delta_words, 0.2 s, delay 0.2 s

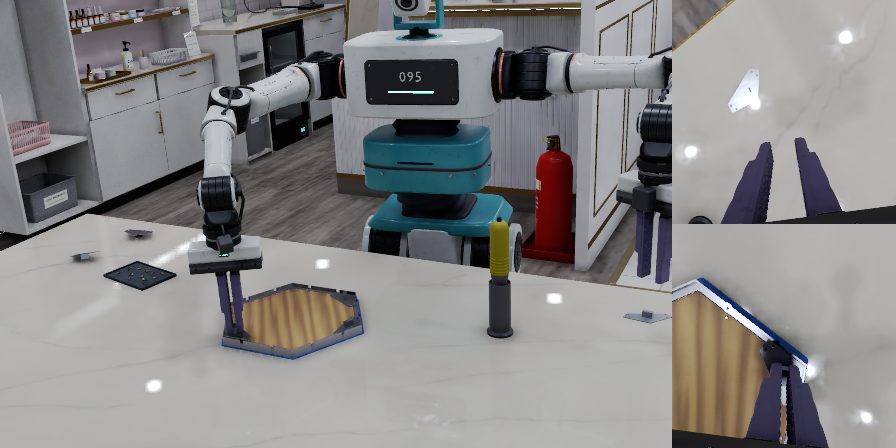R -239 688 1407, 0 100 1, -100 0 -4, 7. L 498 593 1311, 0 100 0, 54 0 -84, 26. Base. Camera 721, -2 34 94, 100 7 0

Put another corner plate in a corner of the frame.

R left 2 down 6 near 1 tipaway 0 close 7 L right 0 tipaway 0 B500500500
